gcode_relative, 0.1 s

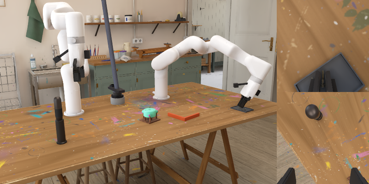R 489 -400 308, 0 0 -100, -89 46 0, 86. L 584 580 44, -23 -39 -89, -86 51 0, 8. Camera 1656 -730 516, -85 46 -24, 48 88 -3

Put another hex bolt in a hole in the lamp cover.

T2 G91 G1 X-0.1 Y-4.1 Z14.0 A0.2 B0.7 C1.0 S6.5
